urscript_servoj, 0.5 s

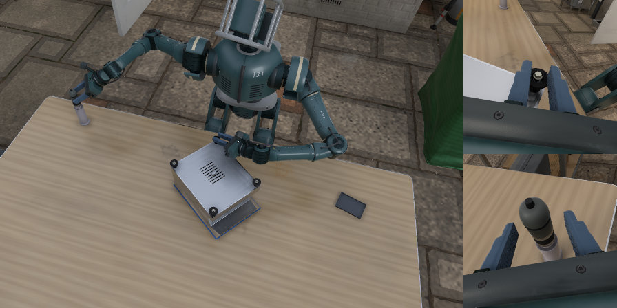R joints 114 130 -108 118 -150 62 60, 262 -702 173, 42 -73 -53, -87 -50 -1, 60. L joints 65 40 -77 112 -44 47 107, 326 -43 182, -37 -89 -27, -92 40 -4, 22. Torso joints 312. Base. Camera 1210 154 1332, -58 -9 -81, -23 97 6
servoj([1.9848, 2.2652, -1.8816, 2.0656, -2.6164, 1.0828, 1.0394]) # right
rq_move(117) # right
servoj([1.1388, 0.7028, -1.3502, 1.9522, -0.7601, 0.8257, 1.8748]) # left
rq_move(205) # left
set_torso([0.312])
set_base([0.000, 0.000, 0.0000])

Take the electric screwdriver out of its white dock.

servoj([1.9974, 2.2178, -1.9330, 1.9761, -2.6368, 1.0245, 1.0572]) # right
